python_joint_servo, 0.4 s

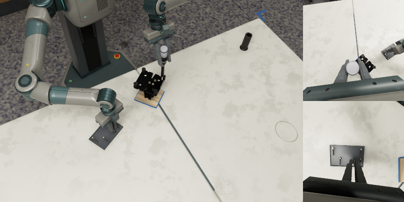R joints 79 39 -78 87 -99 95 33, 676 -263 798, 0 0 -100, -23 97 0, 10. L joints 103 21 -76 97 -95 100 -110, 655 48 1054, 34 -3 -94, -9 -100 0, 33. Torso joints 583. Base. Camera 1322 -527 2128, -42 32 -85, 59 81 1
right.servo_j([1.376, 0.682, -1.355, 1.520, -1.727, 1.654, 0.583])
right.gripper.move(0.010)
left.servo_j([1.797, 0.370, -1.334, 1.687, -1.662, 1.743, -1.929])
left.gripper.move(0.033)
torso.move(0.583)
base.move(0.000, 0.000, 0.000)

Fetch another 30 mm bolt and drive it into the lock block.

left.servo_j([1.780, 0.375, -1.342, 1.705, -1.677, 1.730, -1.917])
left.gripper.move(0.018)
